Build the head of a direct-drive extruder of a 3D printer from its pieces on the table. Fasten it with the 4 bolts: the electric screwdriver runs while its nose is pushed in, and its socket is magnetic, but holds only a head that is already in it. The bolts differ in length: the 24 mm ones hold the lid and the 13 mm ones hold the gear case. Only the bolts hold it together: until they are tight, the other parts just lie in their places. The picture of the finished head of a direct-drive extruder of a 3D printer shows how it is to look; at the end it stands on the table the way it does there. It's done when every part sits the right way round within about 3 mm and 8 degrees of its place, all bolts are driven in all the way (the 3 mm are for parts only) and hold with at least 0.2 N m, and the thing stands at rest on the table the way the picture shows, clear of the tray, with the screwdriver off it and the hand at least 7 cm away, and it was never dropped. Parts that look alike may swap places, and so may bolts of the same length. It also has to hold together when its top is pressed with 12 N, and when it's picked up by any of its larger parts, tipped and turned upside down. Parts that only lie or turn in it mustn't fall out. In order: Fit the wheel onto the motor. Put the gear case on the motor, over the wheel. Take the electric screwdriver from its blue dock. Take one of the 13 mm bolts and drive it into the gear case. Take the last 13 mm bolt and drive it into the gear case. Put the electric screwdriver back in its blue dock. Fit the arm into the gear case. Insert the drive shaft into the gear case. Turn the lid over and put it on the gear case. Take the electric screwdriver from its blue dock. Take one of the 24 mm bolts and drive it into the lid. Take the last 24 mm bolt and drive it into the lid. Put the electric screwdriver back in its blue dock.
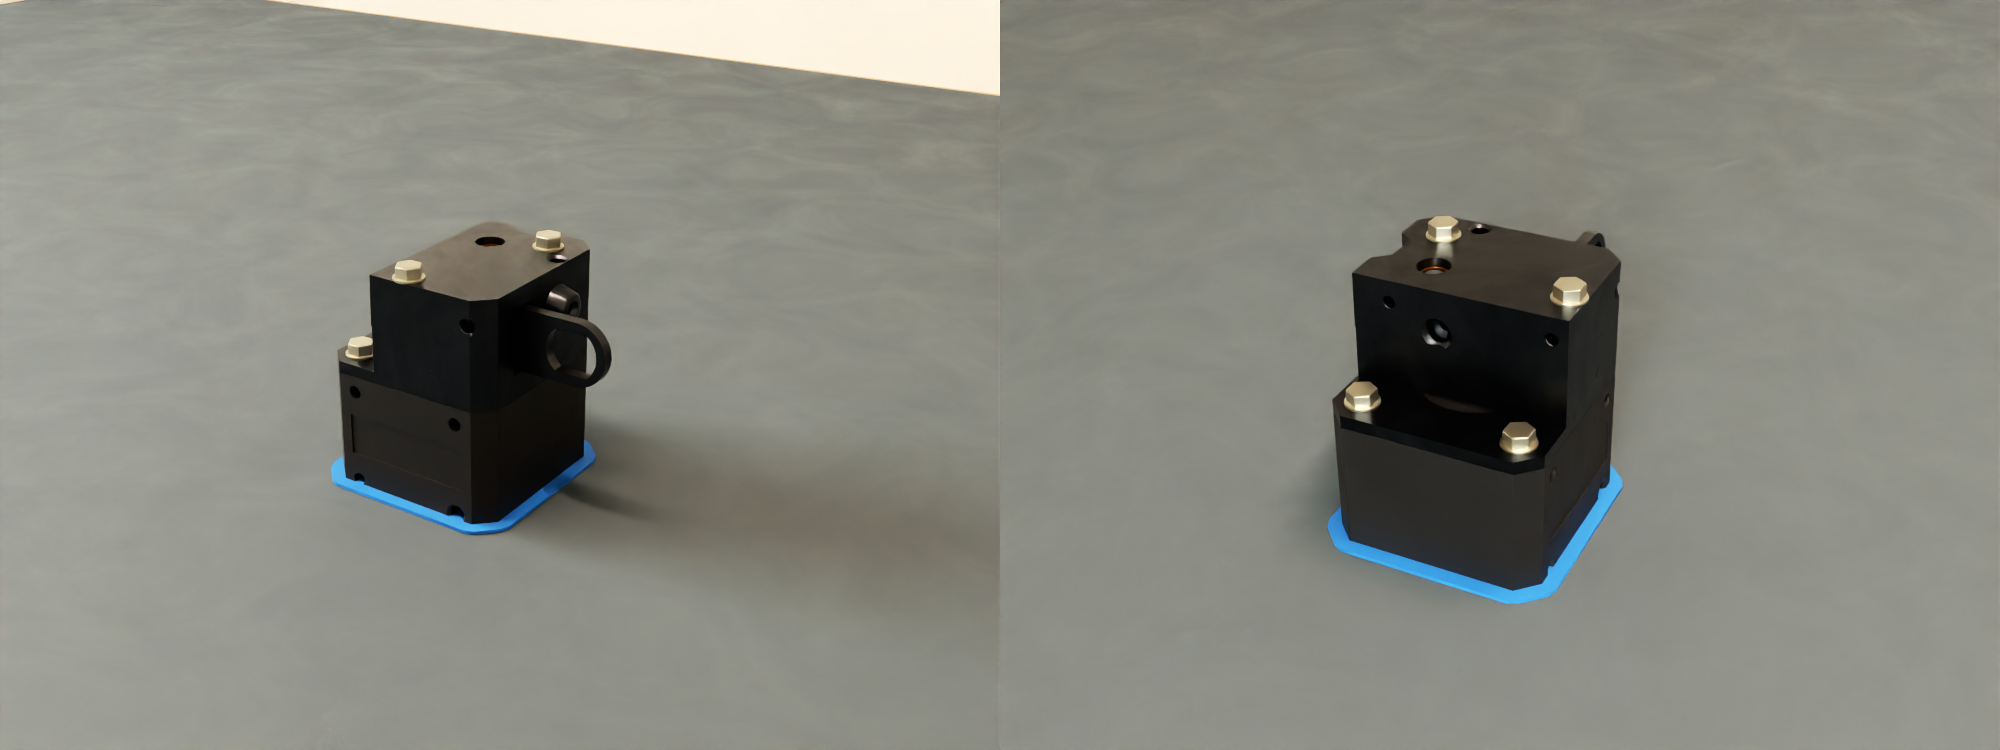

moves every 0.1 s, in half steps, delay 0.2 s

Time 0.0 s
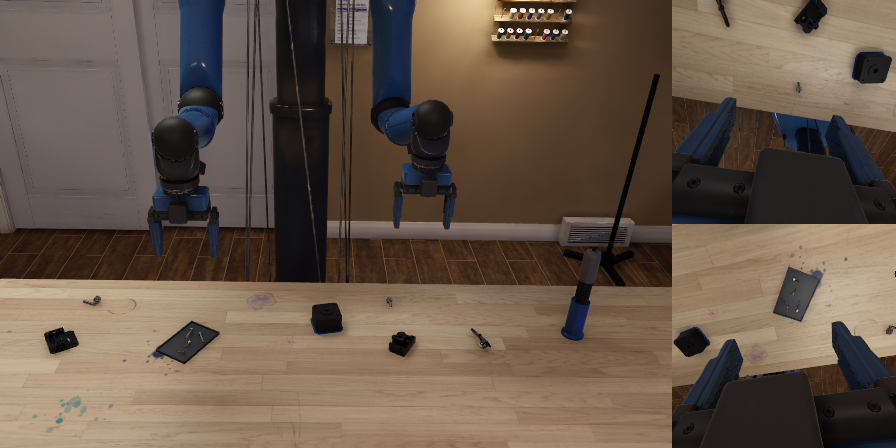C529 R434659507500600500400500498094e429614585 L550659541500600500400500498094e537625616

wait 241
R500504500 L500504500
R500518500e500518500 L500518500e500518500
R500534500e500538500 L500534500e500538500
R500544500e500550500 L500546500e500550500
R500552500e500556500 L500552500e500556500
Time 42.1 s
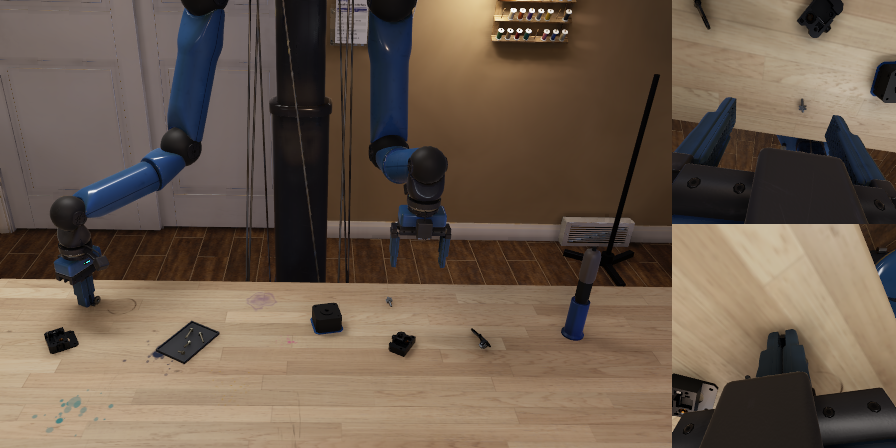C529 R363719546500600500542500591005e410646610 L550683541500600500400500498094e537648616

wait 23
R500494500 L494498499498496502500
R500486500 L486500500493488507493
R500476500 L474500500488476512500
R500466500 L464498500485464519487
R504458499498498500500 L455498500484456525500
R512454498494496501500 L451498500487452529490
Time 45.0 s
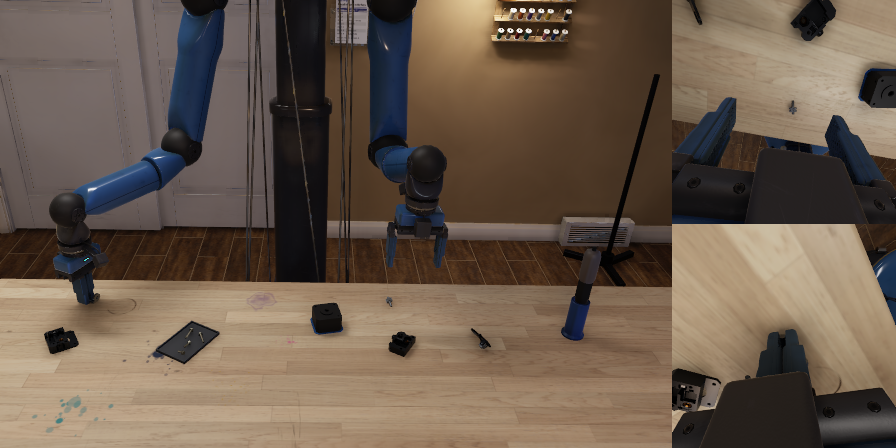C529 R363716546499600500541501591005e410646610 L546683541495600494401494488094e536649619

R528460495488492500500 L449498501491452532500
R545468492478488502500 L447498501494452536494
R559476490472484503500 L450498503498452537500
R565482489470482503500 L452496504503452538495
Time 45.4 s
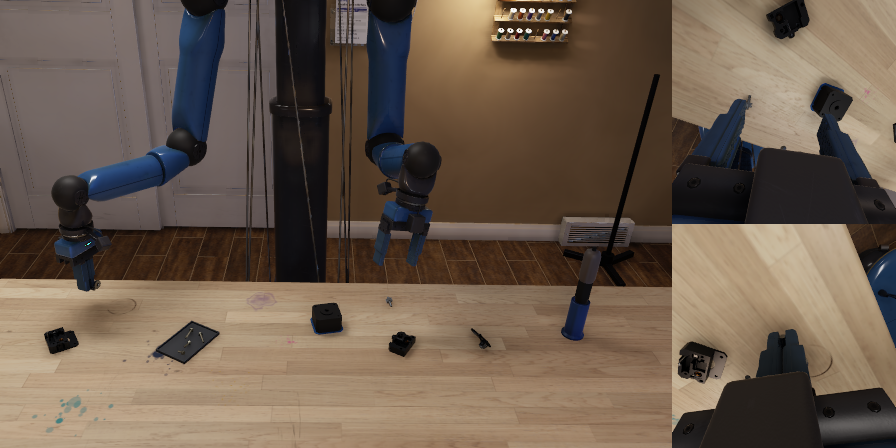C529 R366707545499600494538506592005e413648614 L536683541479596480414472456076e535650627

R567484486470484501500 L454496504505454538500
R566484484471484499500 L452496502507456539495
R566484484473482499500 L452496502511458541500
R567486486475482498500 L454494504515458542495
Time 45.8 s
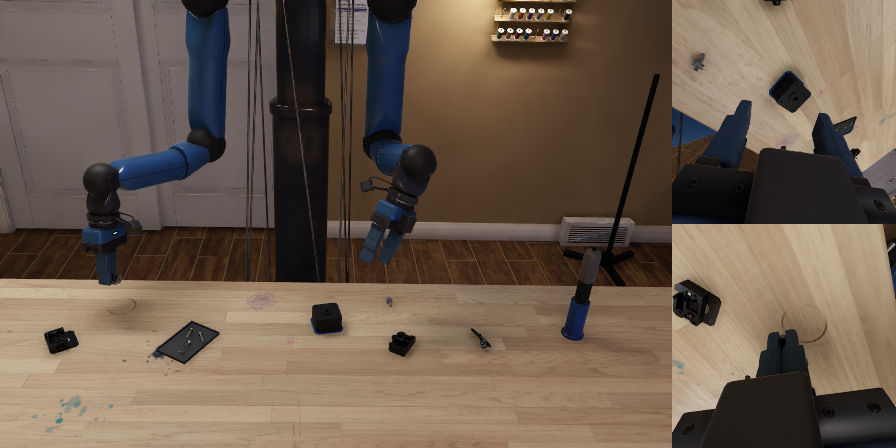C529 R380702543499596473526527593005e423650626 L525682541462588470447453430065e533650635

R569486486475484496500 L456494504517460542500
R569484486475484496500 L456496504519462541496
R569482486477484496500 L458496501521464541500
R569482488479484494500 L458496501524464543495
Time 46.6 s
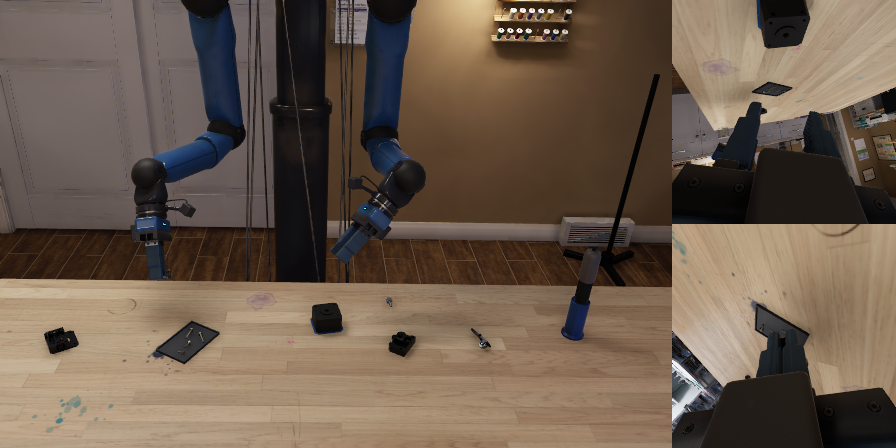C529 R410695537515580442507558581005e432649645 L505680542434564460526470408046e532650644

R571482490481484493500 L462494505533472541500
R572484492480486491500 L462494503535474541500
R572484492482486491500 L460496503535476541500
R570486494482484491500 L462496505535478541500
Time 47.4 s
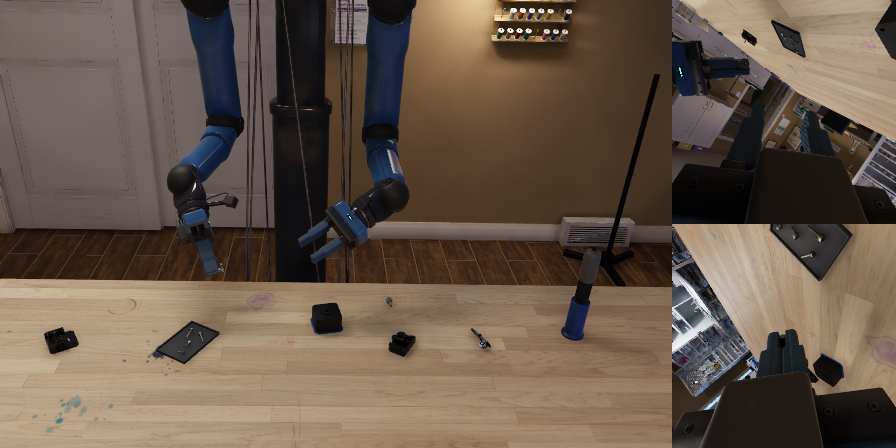C529 R441688534537558428499578562005e429647655 L488678543419539457557544431039e533649648

R558484496488490492500 L461498499536486534500
R548484496488490492500 L456504491529488527500
R536488496491492493500 L458508489519494517500
R524492498495496497500 L465508488
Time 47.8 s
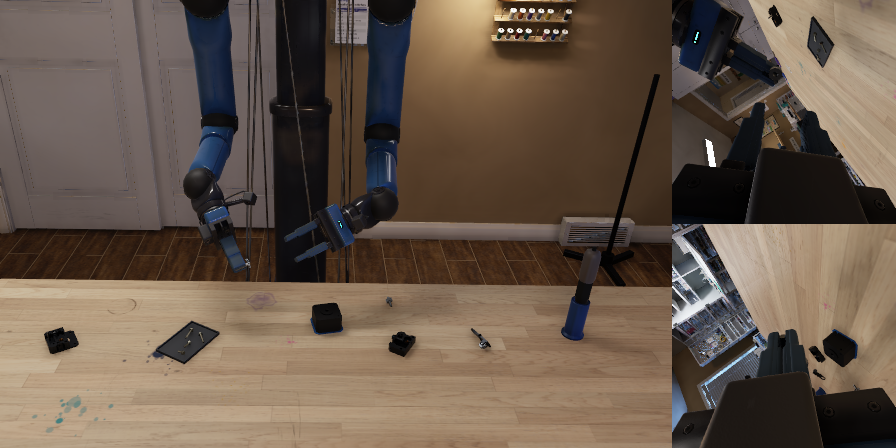C529 R456684533547548426499584553005e425647656 L479678543414527456547577456039e534649648

R514496498498498498500 L480504489
hold
L498498500
hold
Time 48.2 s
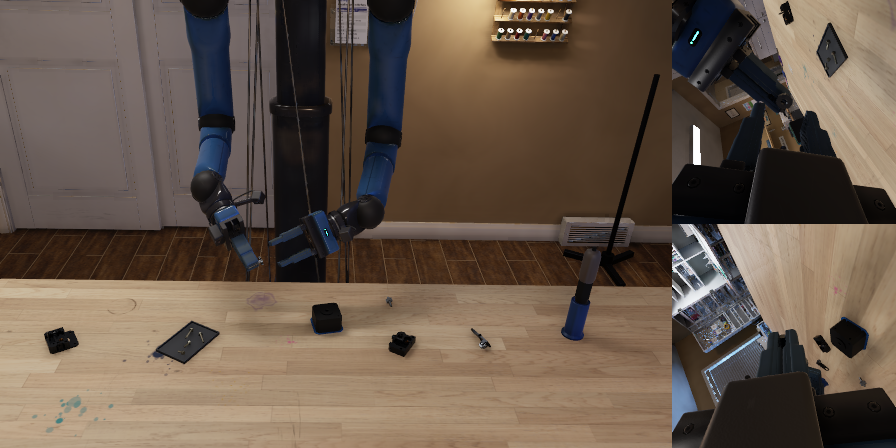C529 R462682532552543426500587550005e424647655 L472679541413524456541584465039e535650644

hold
hold
hold
hold
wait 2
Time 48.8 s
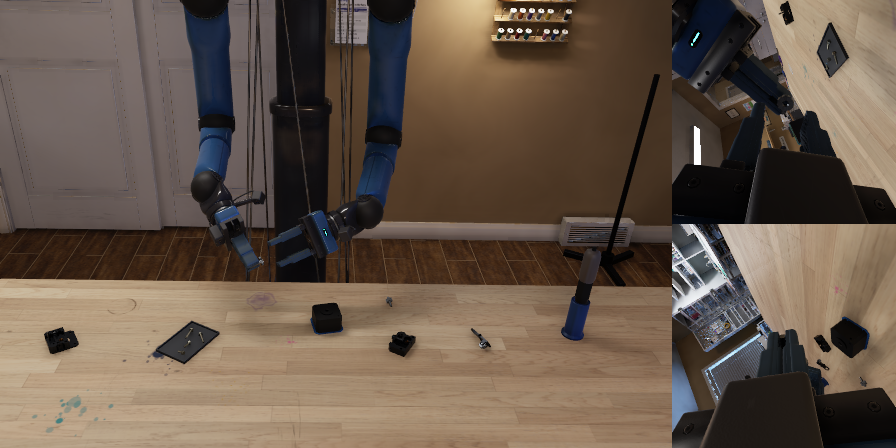C529 R462682532552542426500587549005e424647655 L472679540413524456542584464039e535650644

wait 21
L495502497502500500494
L484504493
L478506490502500500491
L476506488
L478506490502500500500
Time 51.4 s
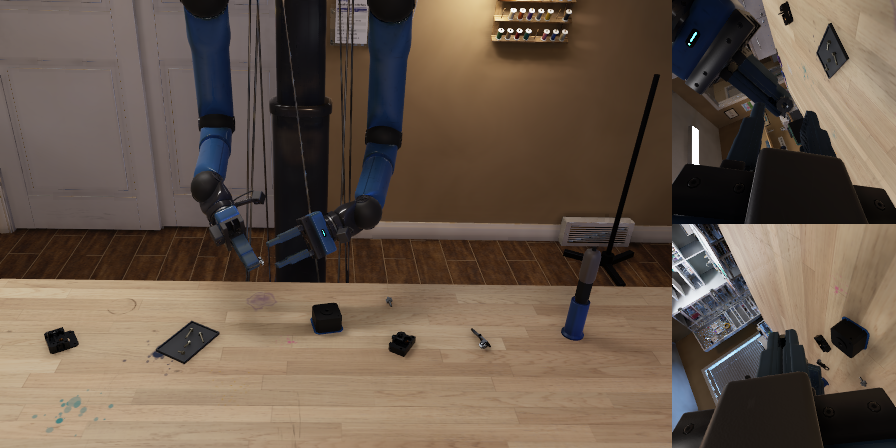C529 R462682532552542426500587549005e424647655 L470680540413525456542584465039e535650642

L480506491
L487504494
L496500499
hold
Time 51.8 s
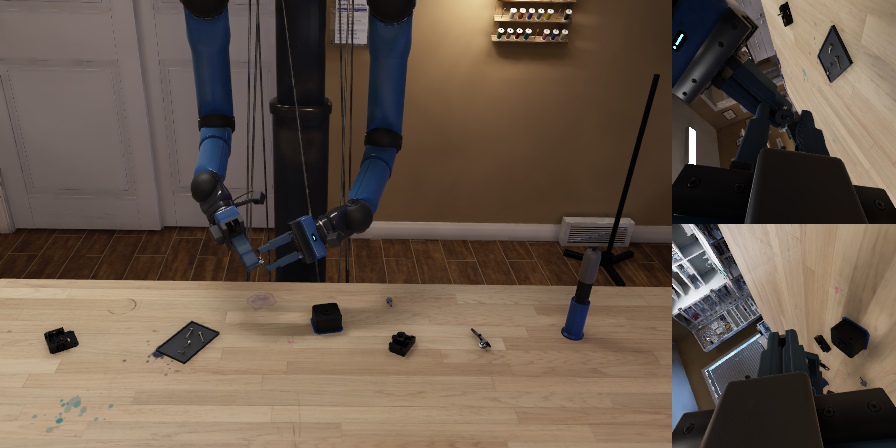C529 R462682532552542426500587549005e424647655 L465681537413525457542584466030e535650639

hold
L500500500500500500470
hold
hold
hold
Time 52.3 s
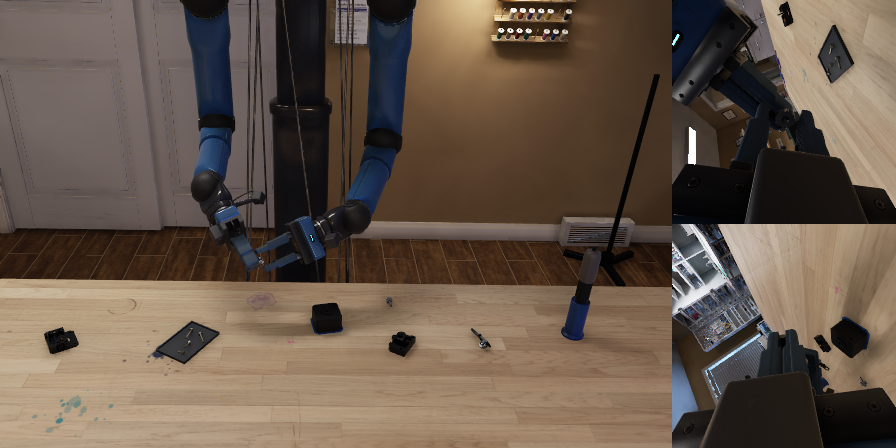C529 R462682532552542426500587549005e424647655 L464681537413525457542584466030e535650638

hold
hold
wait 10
R500500502500498500515
R500500502500498500510
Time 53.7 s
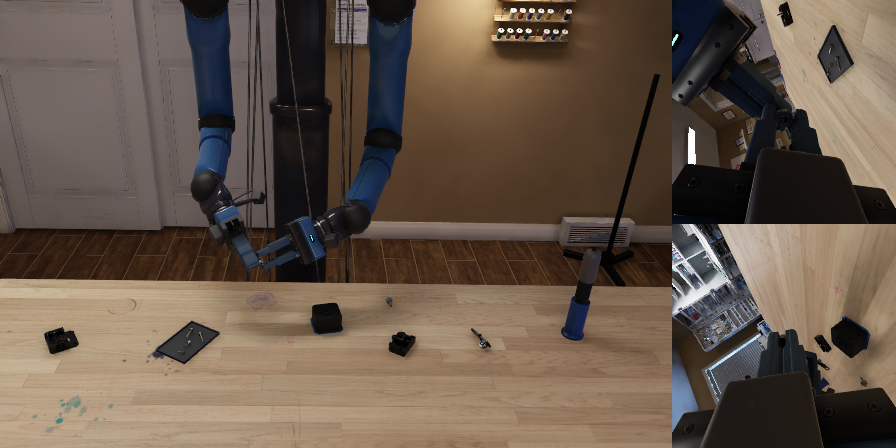C529 R462682532552542426500587549005e424647655 L464681537414525457542584466019e535650638

R500500500500500500500
hold
hold
hold
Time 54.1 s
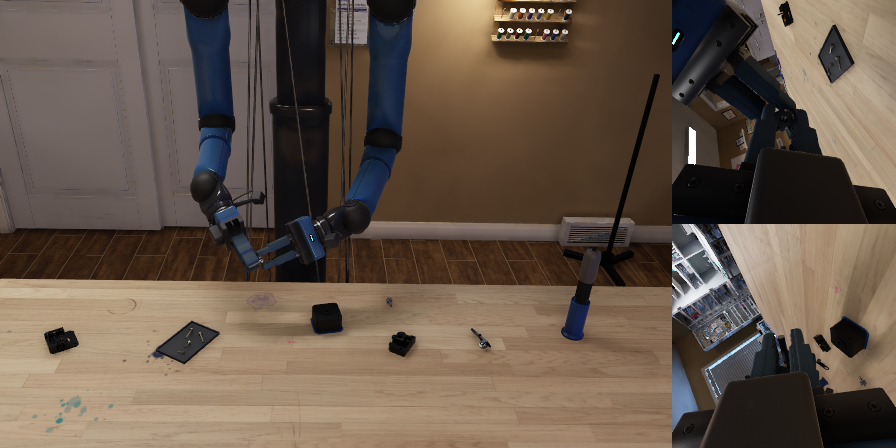C529 R462682532552542426499587549015e424647655 L464681537413525457542584466019e535650638

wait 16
R499498504 L502498502
R492494512 L509498505
R485488519 L517498507497502496500
R479484530 L523502504489508486500
R474482535499496506500 L526506500483514474500
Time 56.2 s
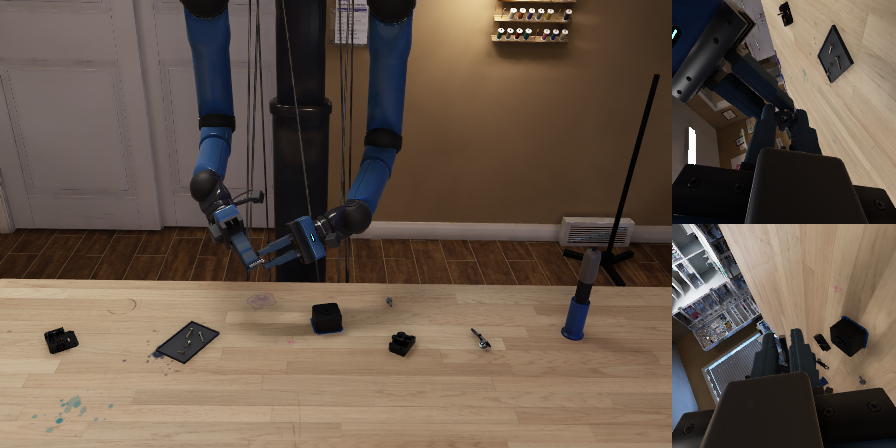C529 R461681533552542426500587549015e424647656 L465681537414525457542584466019e535650639

R469488530499490520500 L528510495476520466500
R467496518500484533500 L531514493472524458500
R468504505501480540500 L533516492474526454500
R469508499502478544500 L533516490475528451500
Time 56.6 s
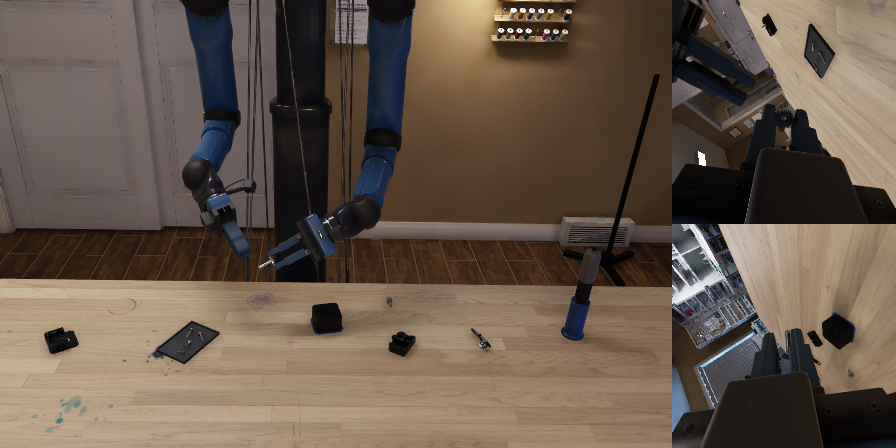C529 R455678540552546428492587549015e427645662 L471682538415536462551571452019e534650638

R469510499504476544500 L535516490477530451500
R470508501506476544500 L537514492479530451500
R470508501508476543500 L538518495483532450500
R468508502508476543500 L538518495488532451500
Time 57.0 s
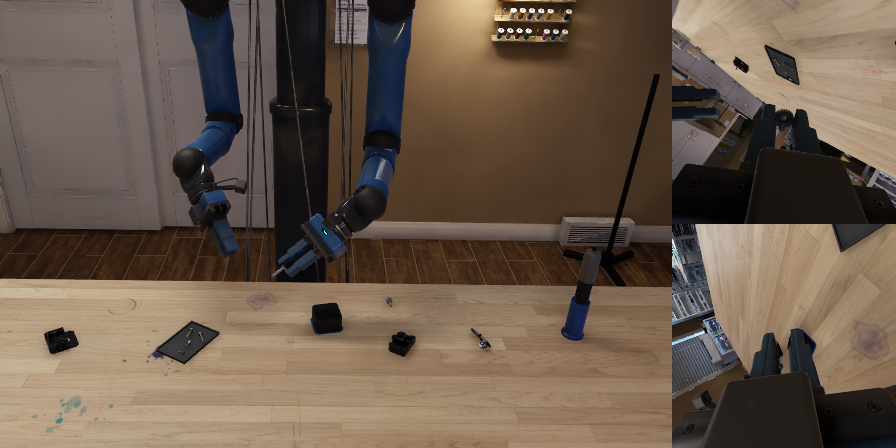C529 R448679541546562436457578545015e428646657 L478686536425559470559539429019e533650633

R466506502509476541500 L539516493490532451500
R468506502513476540500 L541514493493534448500
R468506502515476542500 L544514494499534447500
R466506502519478541500 L544514494503532449500
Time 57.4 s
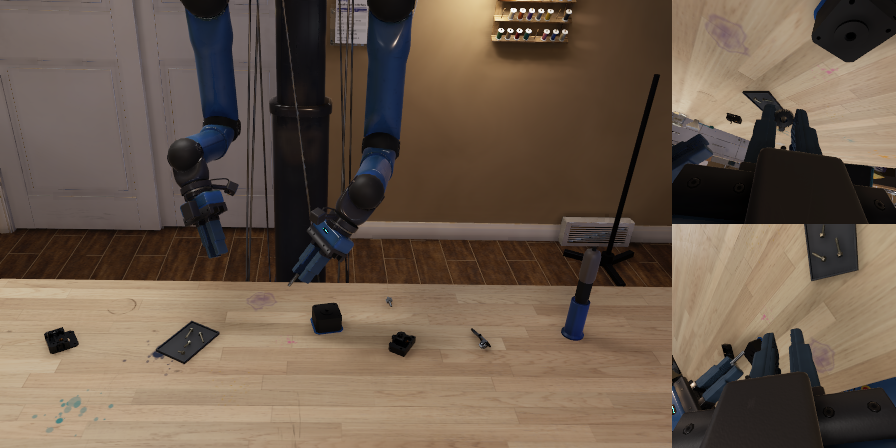C529 R441681541534578447426557537015e427648650 L487690535445581478548509413019e532650626

R464508504521480539500 L546514496508530450500
R466506504523480537500 L546514496512528451500
R468504503522482533500 L540518495515524457500
R474502502521488527500 L530522497513518467500
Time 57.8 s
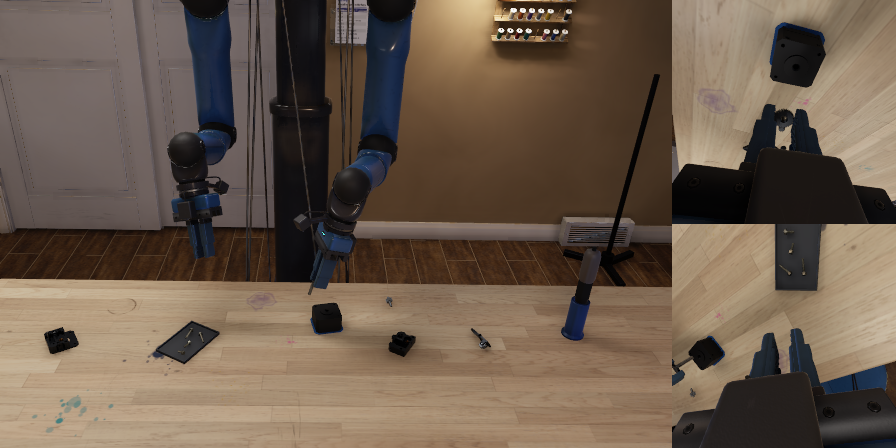C529 R433683541515592463408526528015e426650640 L497693534477597490526496403019e529648616

R480502503515492518500 L516528499505508483500
R488500502508494511500 L504526501501502494500
R494500503503498506500
R498500502502500502500
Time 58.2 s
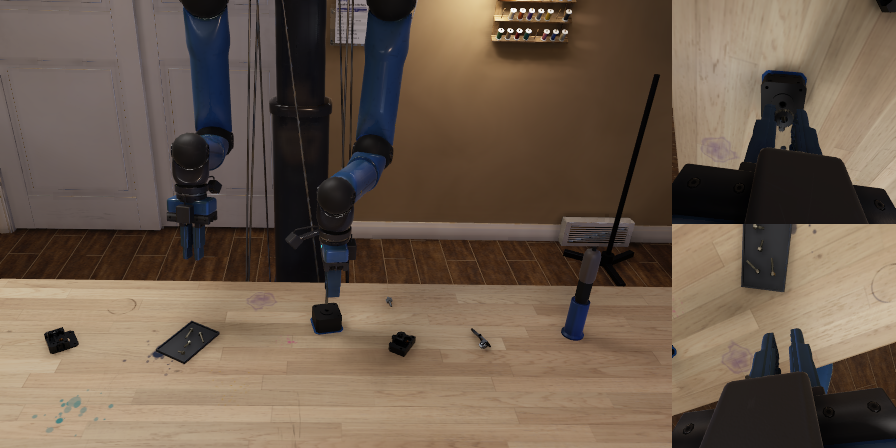C529 R427684542499597477402504520015e426650631 L504699533500600500512500401019e526647609

R500500502 L500500500
hold
hold
hold
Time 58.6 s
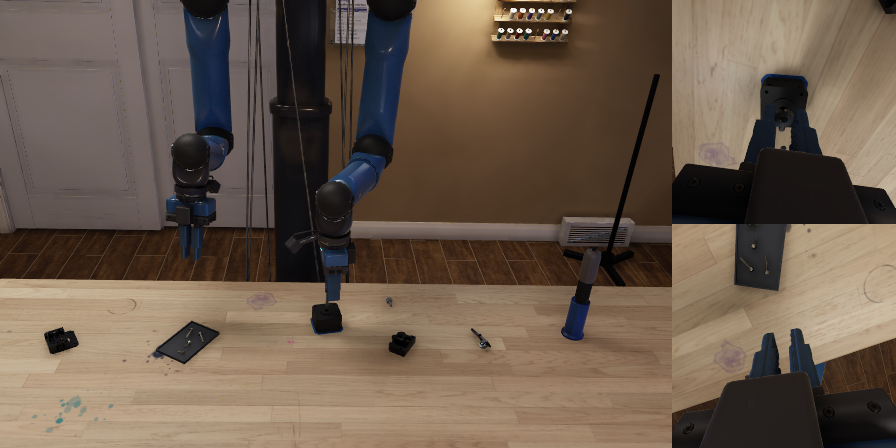C529 R427684542497598479402501519015e426650630 L504700533501600500512500401019e526647609

hold
hold
hold
hold
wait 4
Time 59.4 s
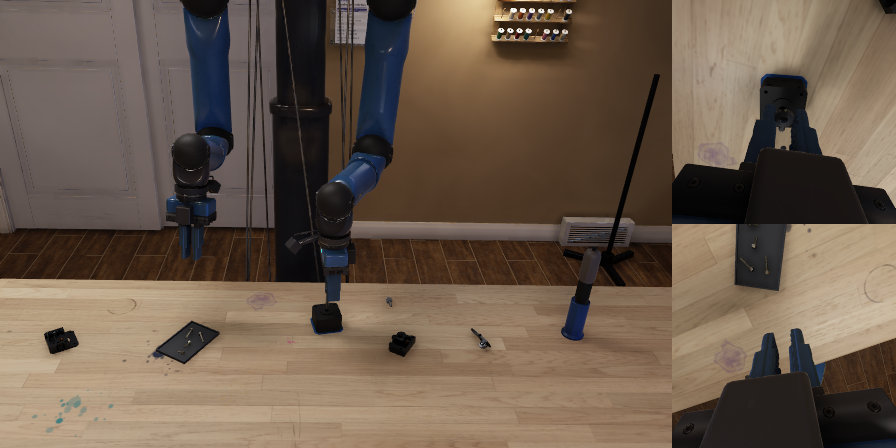C529 R427684542497598479402501519015e426650630 L504700533501600500512500401019e526647609

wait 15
L500502500500504502500
L500504500500506502500
L500506500
L500506500
L500504500
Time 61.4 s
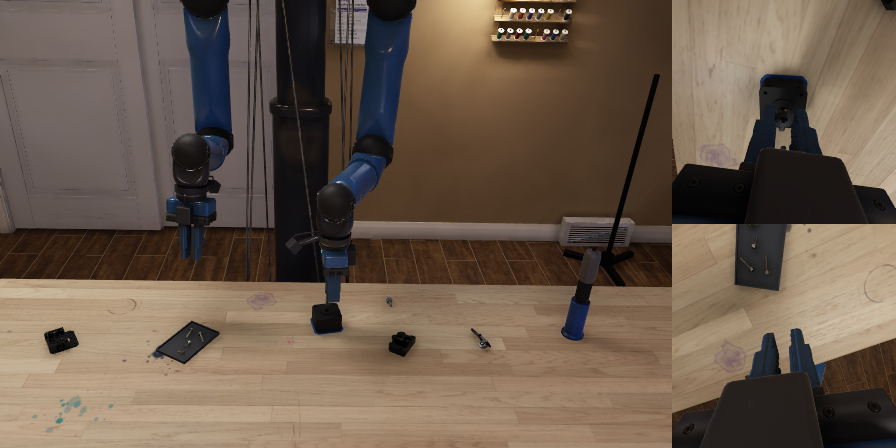C529 R427684542497598479402501519015e426650630 L504701533500600501509501400019e526647609

L500502500
L500502500
hold
L500502500
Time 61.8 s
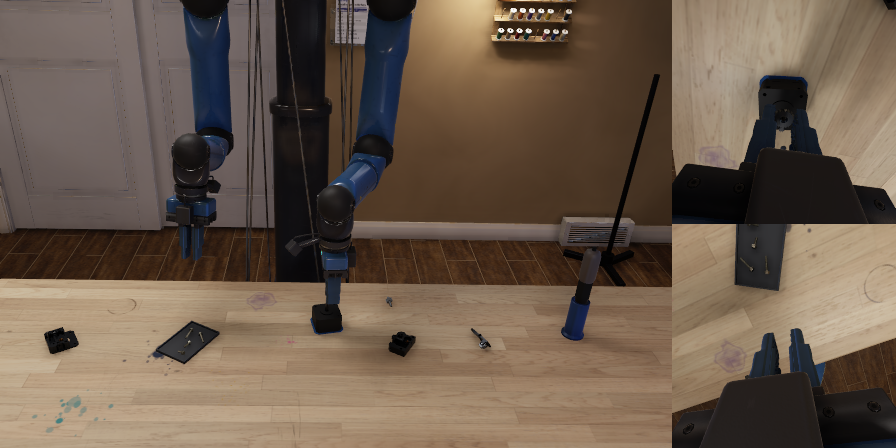C529 R427684542497598479402501519015e426650630 L504702533500600501509501400019e526647609

L500502502
L500502502
L500502500
L498502500
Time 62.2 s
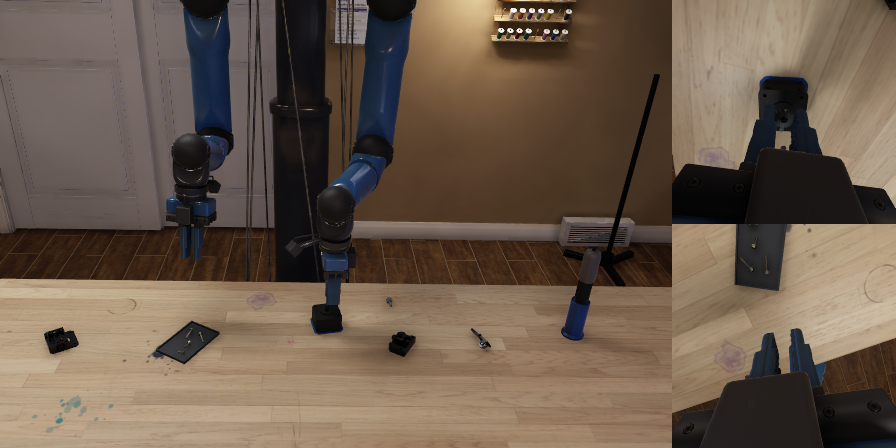C529 R427684542497598479402501519015e426650630 L504703533500600501509501400019e526647609

L498502500
L498504500
L498508500
L498508500
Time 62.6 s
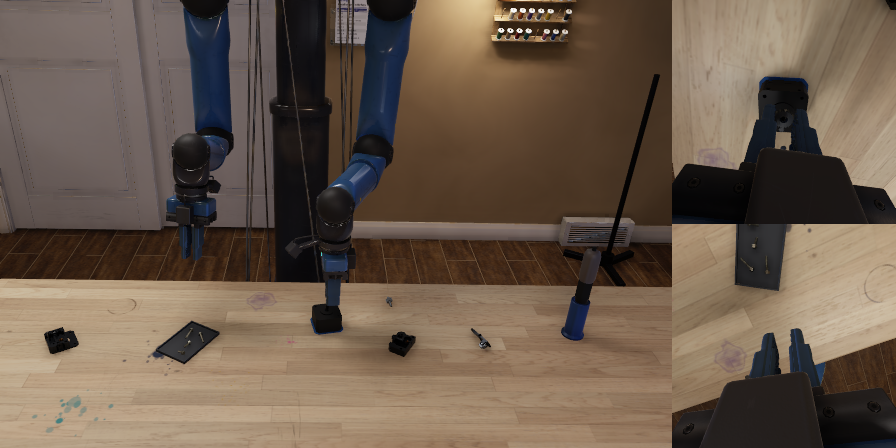C529 R427684542497598479402501519015e426650630 L504703533500600500509500400019e526647609

L500508500
L500510500
L500510500
L500508500
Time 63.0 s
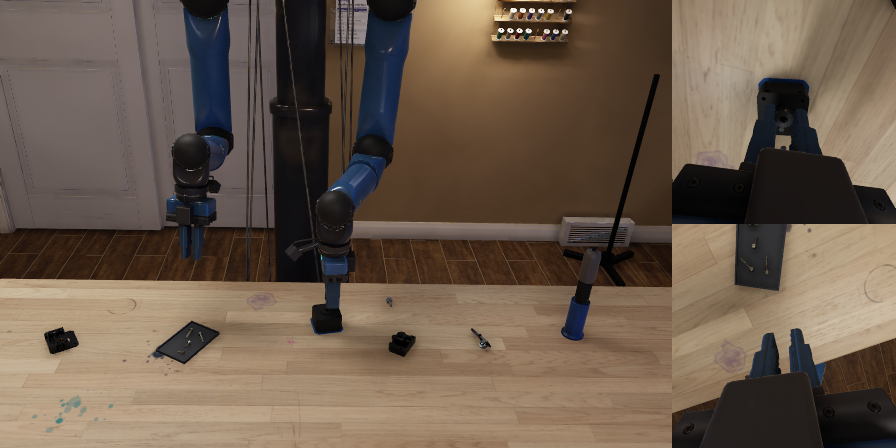C529 R427684542497598479402501519015e426650630 L504705533500600501509501400019e526647609

L500508500
L500508500
L500510500
L500510500
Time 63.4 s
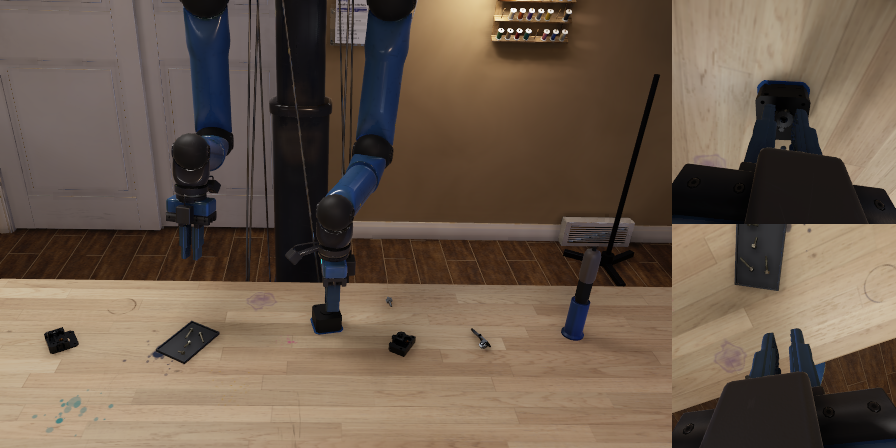C529 R427684542497598479402501519015e426650630 L504707533500600501509501400019e526647609

L500508500
L500506500
L500504500
hold
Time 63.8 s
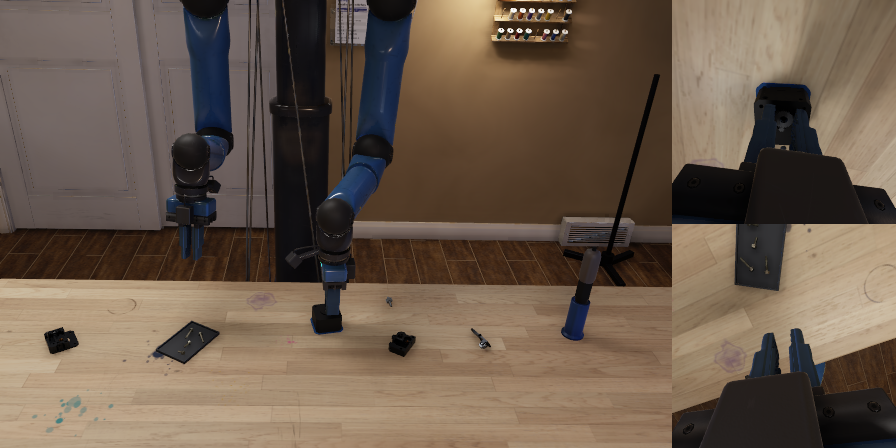C529 R427684542497598479402501519015e426650630 L504709533500600501509501400019e526647609

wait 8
L500502500500500500515
L500502500500500500511
hold
hold
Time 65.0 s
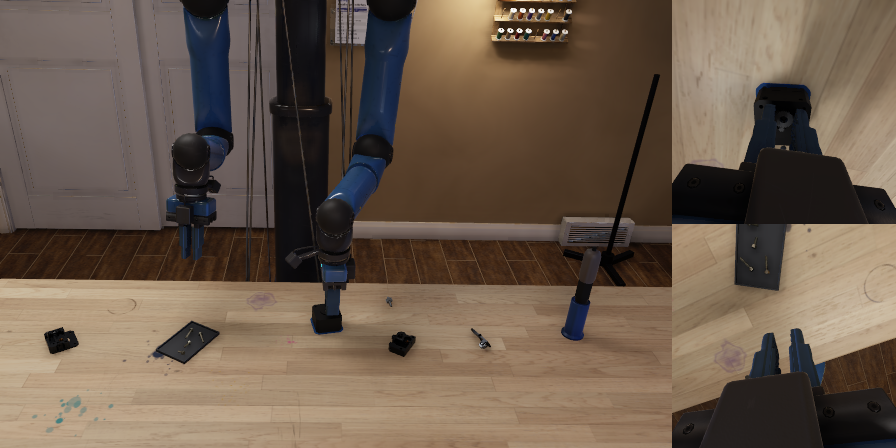C529 R427684542497598479402501519015e426650630 L504710533500600500509500400019e526647609

hold
hold
hold
hold
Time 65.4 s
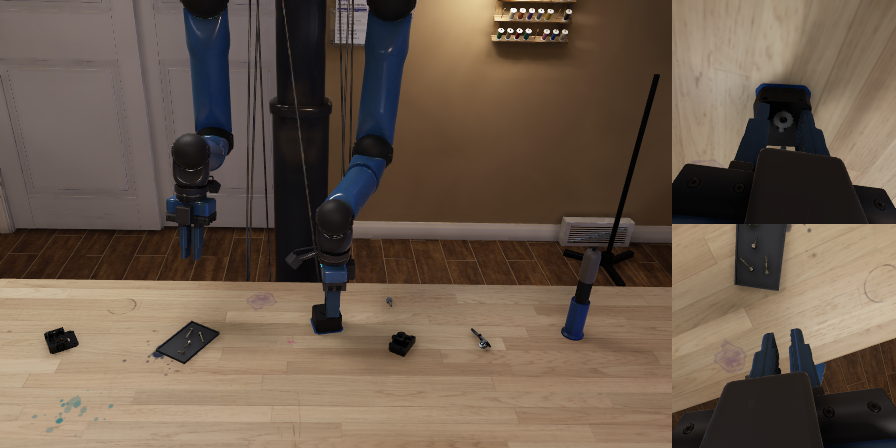C529 R427684542497598479402501519015e426650630 L504710533500600501509501400031e526647609

hold
hold
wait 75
R496500499500502500505 L500496500
R484504493500506500500 L500484500
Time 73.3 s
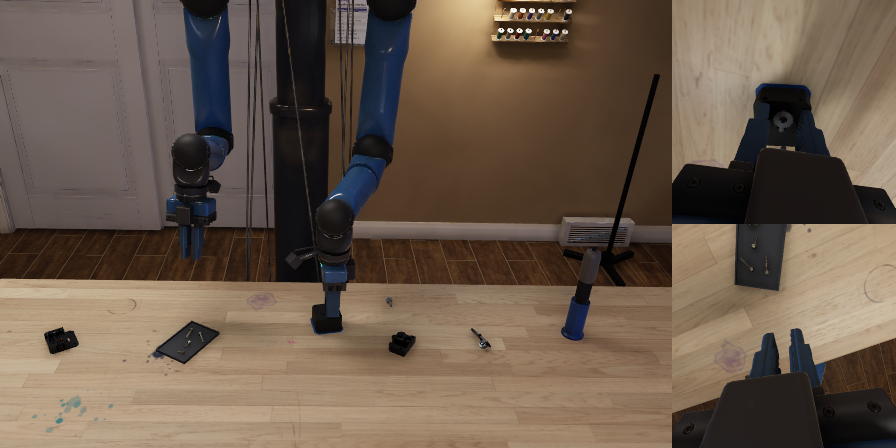C529 R427684542497598479402501519015e426650630 L504710533500600500509500400030e526647609

R469510485498514500515 L500470500500502500500
R447516475498524498500 L505454503500504500500
R429518466498530498520 L515446505498512500500
R418520461498534498500 L538456510494532501500
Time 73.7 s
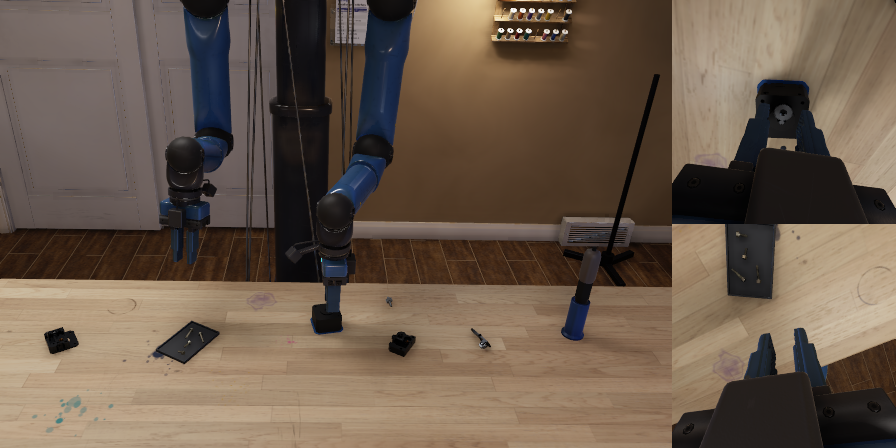C529 R422685540495598479404501526029e426650629 L504705533500600500508500400030e526647609

R412522458498534498512 L559472514490550500500
R410522459500534498500 L572478516489556498500
R410520461500532498512 L576478515489558498500
R410522459500530498500 L576480515491558495500
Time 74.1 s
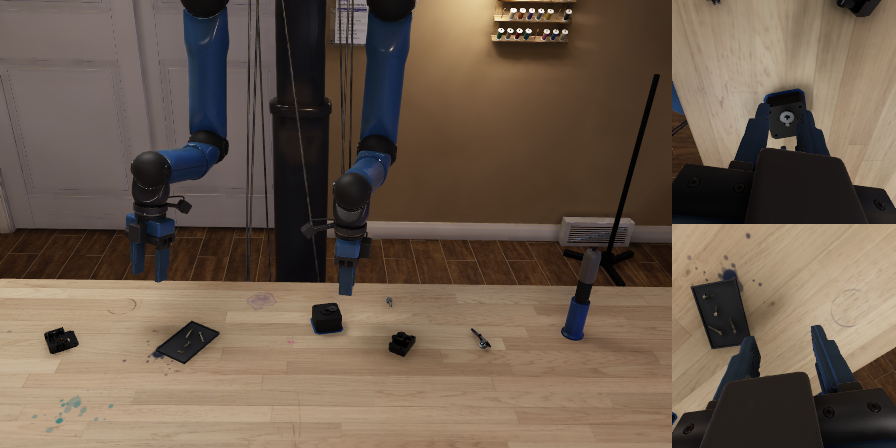C529 R403690531492598480413504550054e424650621 L513696536499600494481494402030e529648615

R411524456500530498508 L574480518490558492500
R411524456502530498500 L576480517492558489500
R412522458506528497503 L578480515492558487500
R414522460510526496500 L580478517494558487500
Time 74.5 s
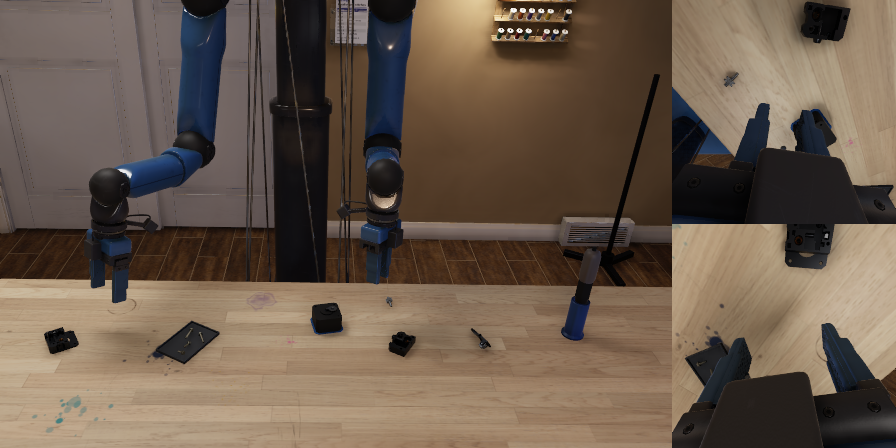C529 R384696521490598482428505569075e418647608 L530692539499599487440489421030e533650624

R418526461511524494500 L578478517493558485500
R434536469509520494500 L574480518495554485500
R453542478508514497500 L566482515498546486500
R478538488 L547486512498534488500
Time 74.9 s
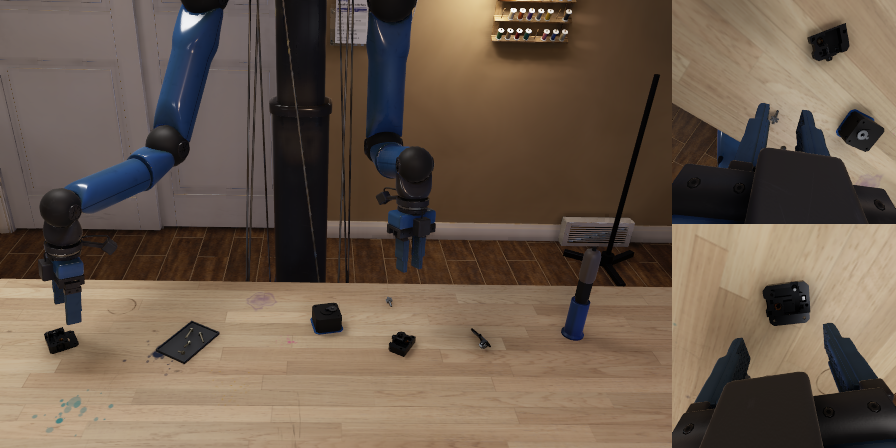C529 R365702512492599492442502582078e407639591 L548687543502598481411493455030e534650629

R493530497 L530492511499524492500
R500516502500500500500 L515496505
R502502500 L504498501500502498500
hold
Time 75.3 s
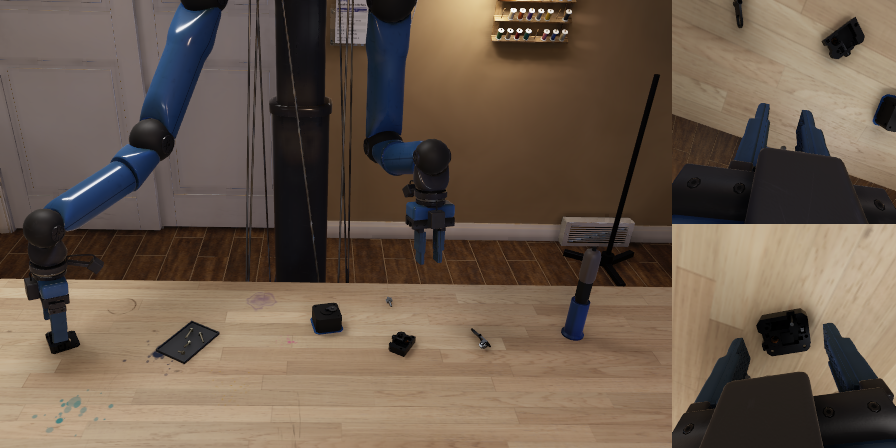C529 R361710510492600495446500584078e401632582 L557684546504598479403499477030e534650631

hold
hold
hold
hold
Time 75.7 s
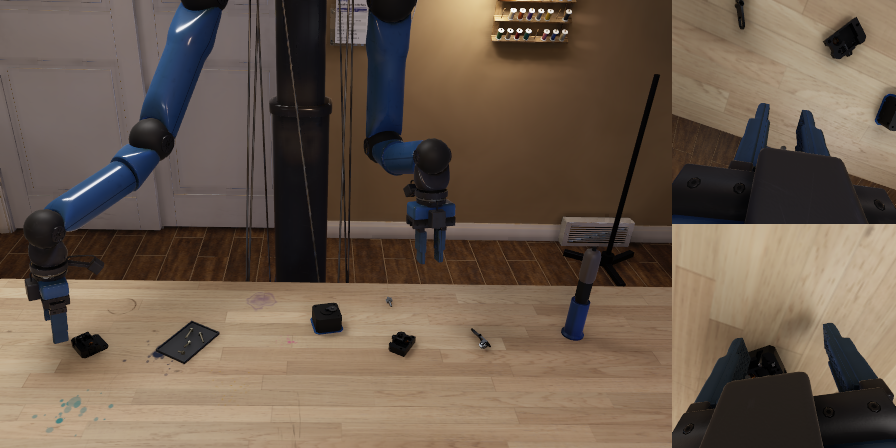C529 R361710510493600495446500584078e401632582 L557684546505598479403500477030e534650631

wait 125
R500496500
R500486500
R502472502
R510458500502496498500
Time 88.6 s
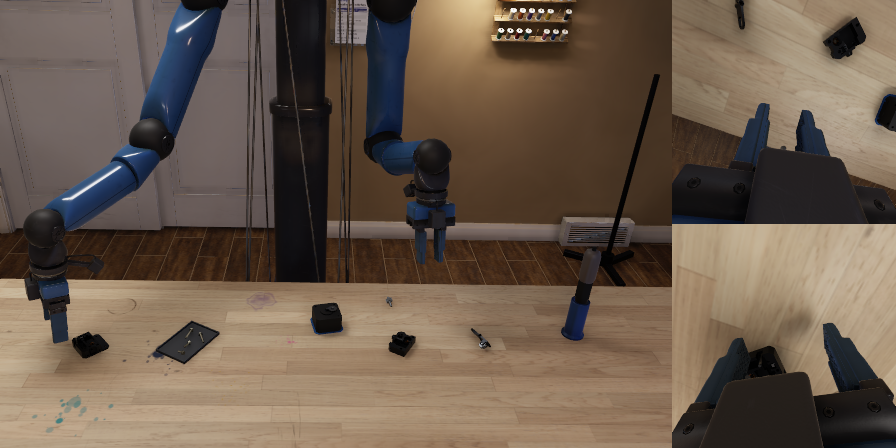C529 R361709510492600495446500584078e401632582 L557684546505598479403500477030e534650631

R524456498501492496500
R551478491505482493500
R573506487507476491500
R565530487507480493500
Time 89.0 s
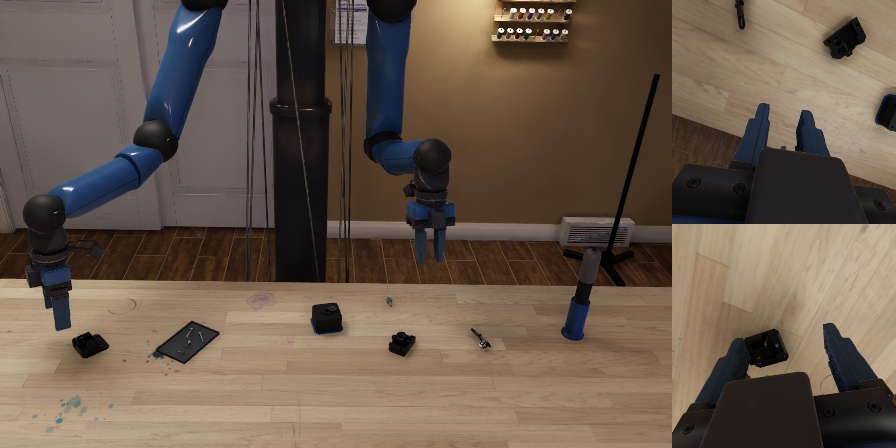C529 R365701510495600495442501582078e402633584 L557684546505598479403500477030e534650631

R543542492505486495500
R520538497
R504530501
R498514502
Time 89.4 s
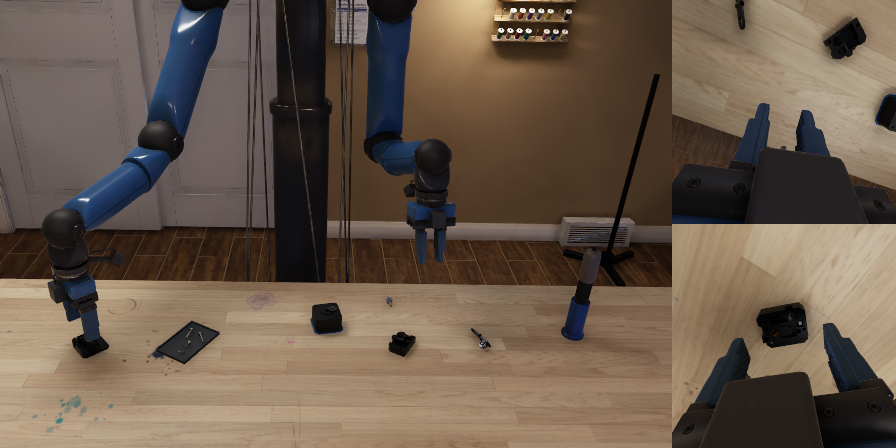C529 R377708507500600499432500573078e406632581 L557684546505598479403500477030e534650631

hold
hold
hold
hold
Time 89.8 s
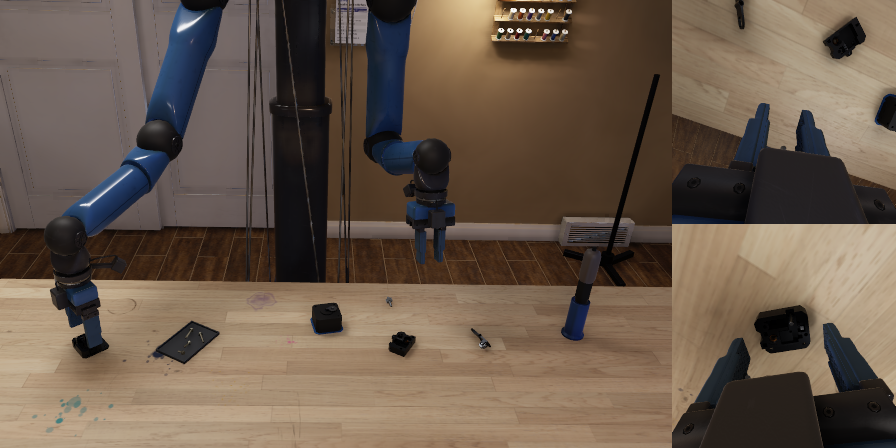C529 R377710508500600499432501573078e406632580 L557684546505598479403500477030e534650631

R500500500
hold
hold
hold
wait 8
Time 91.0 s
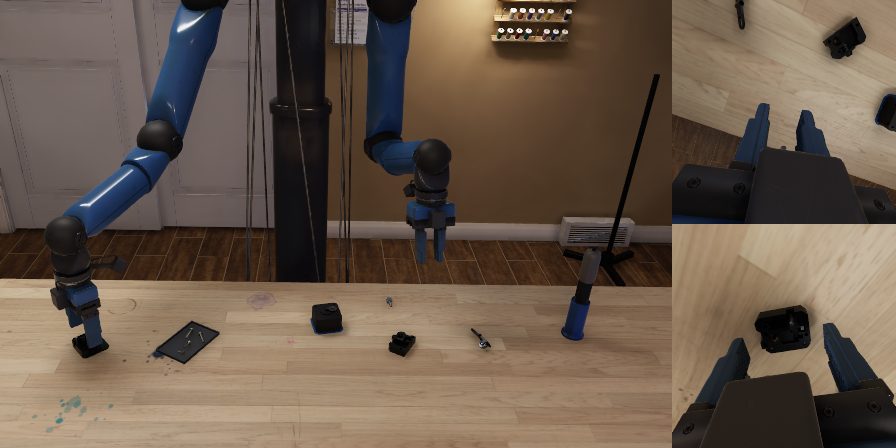C529 R377711508500600499432501573078e406632580 L557684546505598479403500477030e534650631

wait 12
R500500500500500500496
R500506500
R500516500500500500494
R502524500500500500504
R502526500500500500514
R500524500
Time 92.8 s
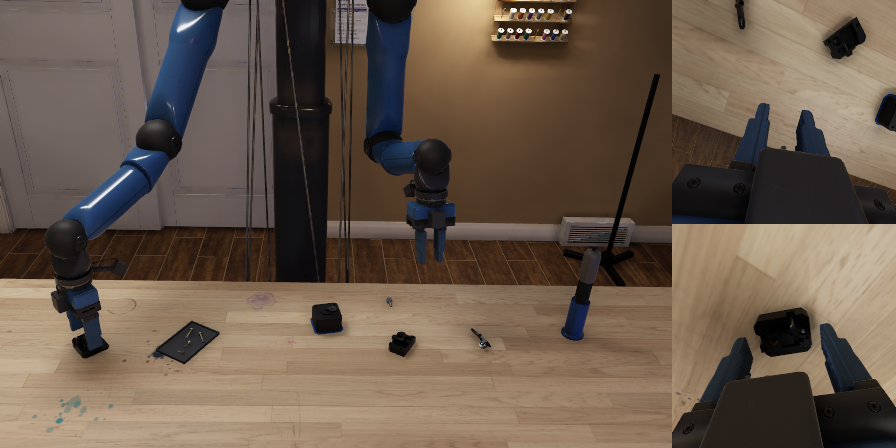C529 R377713508500600499432501573071e405631579 L557684546505598479403500477030e534650631

R500518500
R500510500500500500494
R500504502
hold
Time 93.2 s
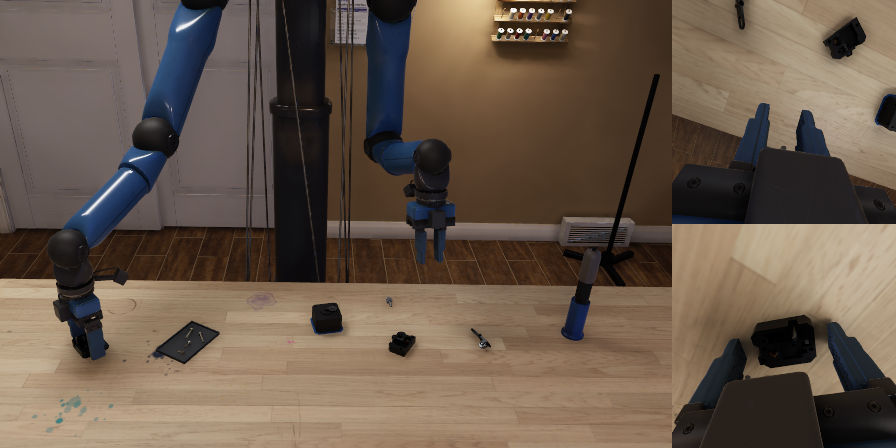C529 R377718508500600499432500573086e404629577 L557684546505598479403500477030e534650631

R500500500500500500460
R500500500500500500460
R500500500500500500460
R500500500500500500460
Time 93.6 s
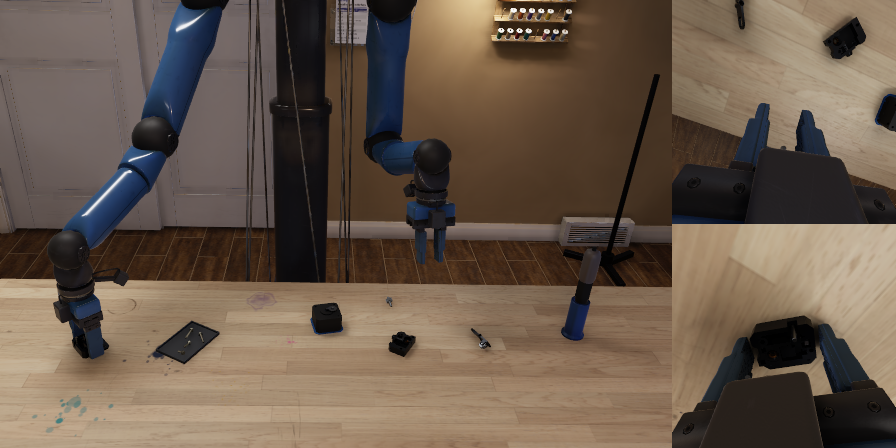C529 R377718508500600500432500573062e404629576 L557684546505598479403500477030e534650631

R500500500500500500490
R500500500500500500490
R500500500500500500490
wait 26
R500494500
R502480500
R504464499
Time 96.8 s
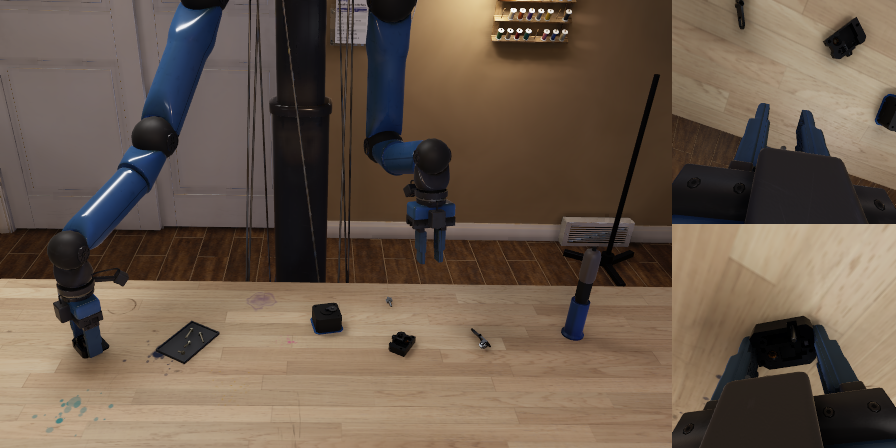C529 R377718508500600500432500573057e404629576 L557684546505598479403500477030e534650631

R509448503498498500500
R523444506494494501500
R557460510490488502500
R584478514489484504500
